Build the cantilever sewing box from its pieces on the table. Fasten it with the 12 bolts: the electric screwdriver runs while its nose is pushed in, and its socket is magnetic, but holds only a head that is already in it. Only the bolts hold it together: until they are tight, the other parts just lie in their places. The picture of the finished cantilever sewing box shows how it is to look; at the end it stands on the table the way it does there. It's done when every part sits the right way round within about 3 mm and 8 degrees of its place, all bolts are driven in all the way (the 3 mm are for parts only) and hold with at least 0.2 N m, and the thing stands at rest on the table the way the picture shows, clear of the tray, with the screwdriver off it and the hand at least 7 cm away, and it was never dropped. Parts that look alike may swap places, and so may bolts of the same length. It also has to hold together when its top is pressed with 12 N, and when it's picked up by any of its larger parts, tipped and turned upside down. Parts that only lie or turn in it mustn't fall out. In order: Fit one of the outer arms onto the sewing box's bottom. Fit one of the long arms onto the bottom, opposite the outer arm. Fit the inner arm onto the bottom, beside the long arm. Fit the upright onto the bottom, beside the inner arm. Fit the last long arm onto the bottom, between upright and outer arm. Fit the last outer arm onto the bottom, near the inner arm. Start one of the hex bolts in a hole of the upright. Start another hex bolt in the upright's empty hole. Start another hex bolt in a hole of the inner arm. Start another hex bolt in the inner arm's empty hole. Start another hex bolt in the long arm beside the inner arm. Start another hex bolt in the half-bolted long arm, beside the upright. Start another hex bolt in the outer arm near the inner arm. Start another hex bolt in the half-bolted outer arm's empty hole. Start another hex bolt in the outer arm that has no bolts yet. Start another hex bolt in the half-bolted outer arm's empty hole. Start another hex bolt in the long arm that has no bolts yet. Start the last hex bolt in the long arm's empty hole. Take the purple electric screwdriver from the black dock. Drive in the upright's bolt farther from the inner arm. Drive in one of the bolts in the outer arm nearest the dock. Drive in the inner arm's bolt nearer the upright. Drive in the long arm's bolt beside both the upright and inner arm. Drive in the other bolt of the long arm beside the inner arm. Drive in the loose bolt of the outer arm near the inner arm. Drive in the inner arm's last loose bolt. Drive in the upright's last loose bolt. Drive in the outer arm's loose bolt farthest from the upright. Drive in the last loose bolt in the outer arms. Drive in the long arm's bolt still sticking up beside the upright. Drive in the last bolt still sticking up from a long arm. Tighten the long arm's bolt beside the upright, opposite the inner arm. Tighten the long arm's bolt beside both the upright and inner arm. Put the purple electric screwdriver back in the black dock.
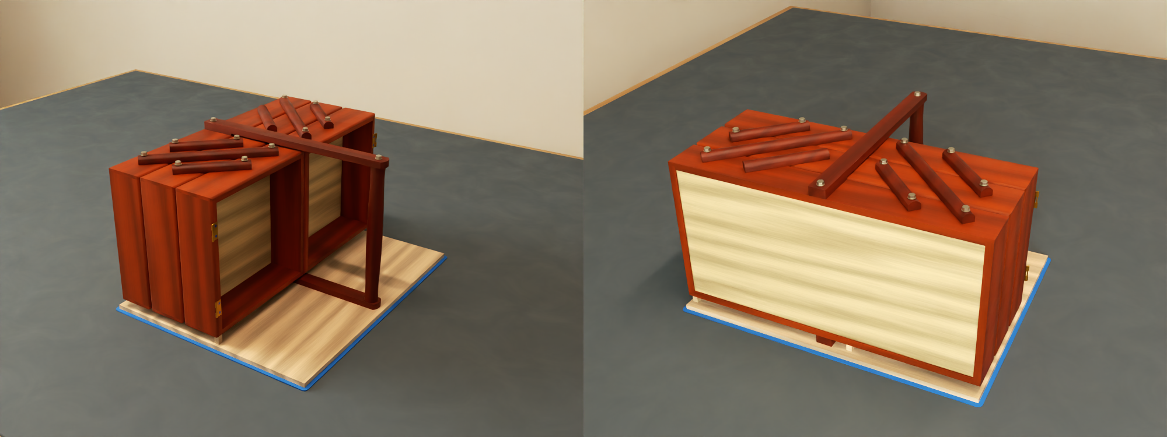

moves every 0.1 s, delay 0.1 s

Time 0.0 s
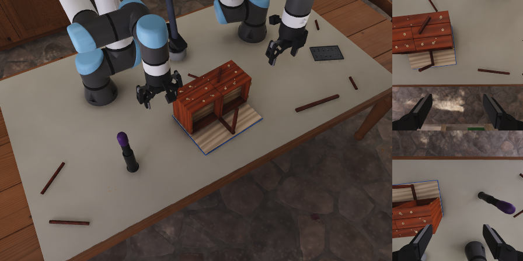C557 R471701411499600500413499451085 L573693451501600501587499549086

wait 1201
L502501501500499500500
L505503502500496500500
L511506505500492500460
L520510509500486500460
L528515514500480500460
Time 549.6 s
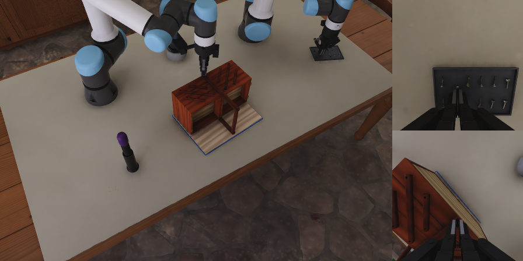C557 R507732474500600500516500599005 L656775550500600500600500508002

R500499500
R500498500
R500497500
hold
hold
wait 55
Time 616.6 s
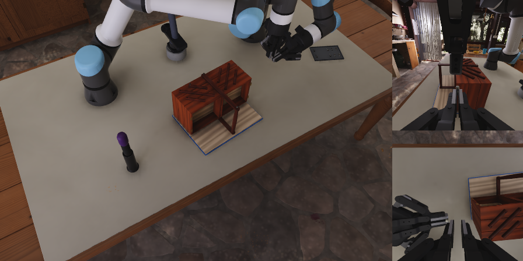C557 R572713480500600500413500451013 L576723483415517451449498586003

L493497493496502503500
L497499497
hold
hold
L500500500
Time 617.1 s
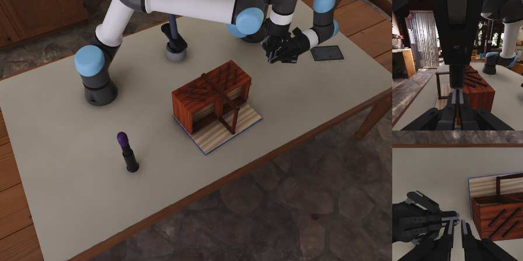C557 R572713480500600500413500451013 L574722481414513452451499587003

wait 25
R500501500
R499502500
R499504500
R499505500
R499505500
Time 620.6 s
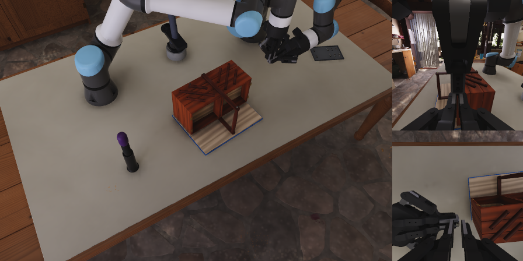C557 R571716480500600500413500451013 L574722481414513451451499587003

hold
R500500500500500500487
hold
hold
L500500500500500500495
hold
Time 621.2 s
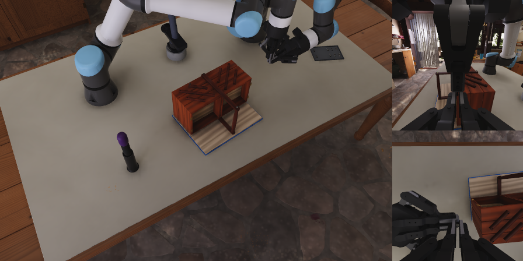C557 R571716480500600500413500451005 L574722481414513451451499587004

hold
hold
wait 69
L500500500500500500514
L500500500500500500508
hold
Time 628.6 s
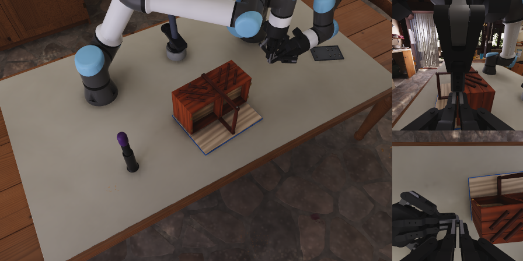C557 R571716480500600500413500451005 L574722481414513451451499587019

hold
L501500501
R499500499 L503499502
R496500498 L507499504
R491499496 L513499507501500500500
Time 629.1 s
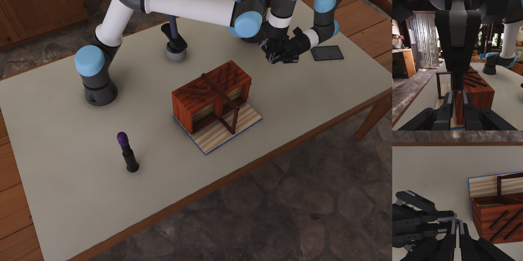C557 R570716480500600500413500451005 L575722482414513451451499587014

R485500494 L519501511503498499496
R477501491 L526503517505496497500
R470502489 L532507521508494495500
R462503486 L537511525513492493500
R458504485 L538515527516490492500
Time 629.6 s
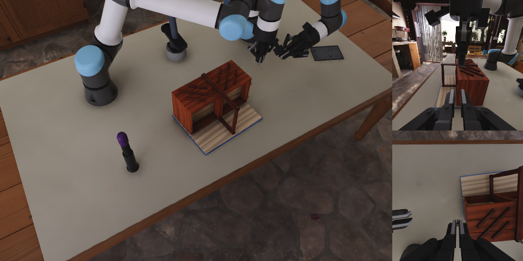C557 R554717473500600500413500451005 L592726493421528445441490580010

R454504484 L540518529518488490500
R454505484 L540519529519488490500
R454505484 L541518530520488490500
R454506483 L542518530520487489500
R455505483 L541518530520487488500
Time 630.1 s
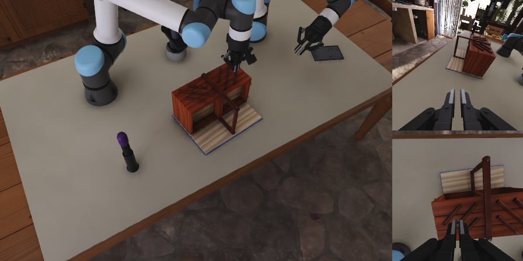C557 R531720466501600500413501451005 L612735508439556443424479561010

R457505484 L540519530520487489500
R460506486 L541519530520487489500
R466507488499500501500 L541519530519488489500
R474509490 L542518531520487489500
R483509494 L541518530520487489500
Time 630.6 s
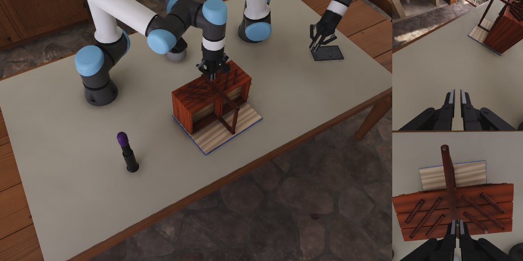C557 R512724459501600500413500451005 L634745524464583457408478534010

R490509497 L541518530520487488500
R496507498 L539518530520487489500
R499506499 L540518532520487489500
L540518531519487489500
R500501500 L536518528518488490500
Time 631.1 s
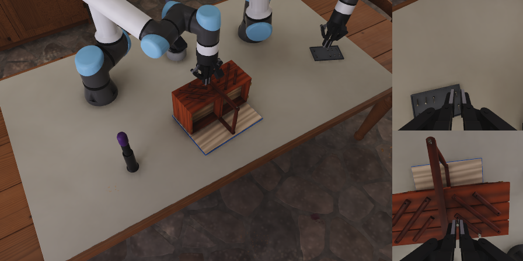C557 R509727458500600500413500451005 L658755543490598486401490502010

L531518523515490491500
L523516516511493493500
L515513510508496495500
L508509505504498497500
L503506501502499498500
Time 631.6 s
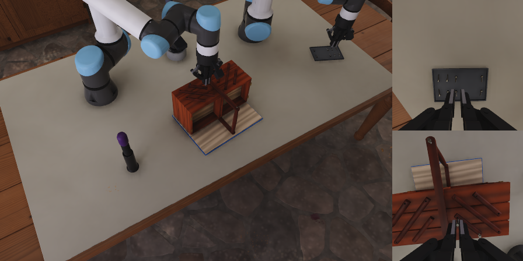C557 R509727458500600500413500451005 L667762549498600500400498492010

hold
hold
L500500500
hold
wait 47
R500501500 L500503500
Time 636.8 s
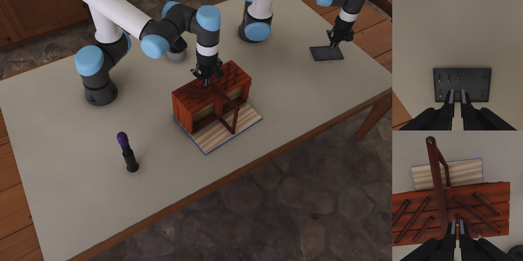C557 R509727458500600500413500451005 L667763549500600501400500491010

R500502500501500499500 L500506500
R501502500502500498500 L500513500
R501502499503500498500 L500518501
R500503500502500498500 L499520501
R499502500501500499500 L500518500
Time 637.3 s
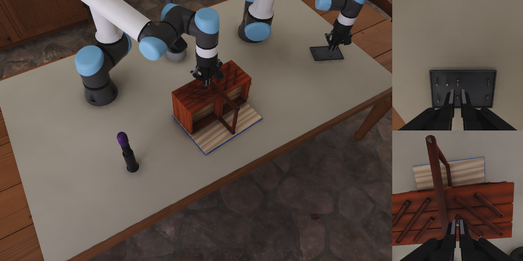C557 R509729457503600503413504451005 L667770549499600501400499492010

R500501500 L501514500
R500501500 L500510500
R500501500 L500506500
R500501500 L500504500
hold
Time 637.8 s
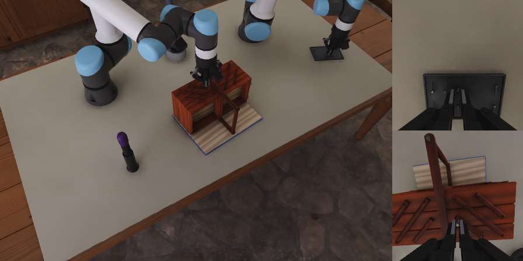C557 R509729457503600503413504451005 L667775549499600501400500491010

R500501500 L500501500
L500500500500500500497
hold
hold
hold
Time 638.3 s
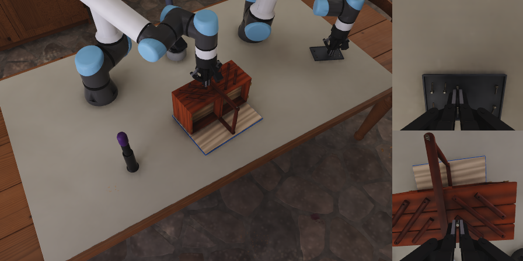C557 R509729457503600503413504451005 L667775549499600501400500491003

hold
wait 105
R500501500500494500500
R500501500500484500500
R500502500500472500500
R500503500500461500500
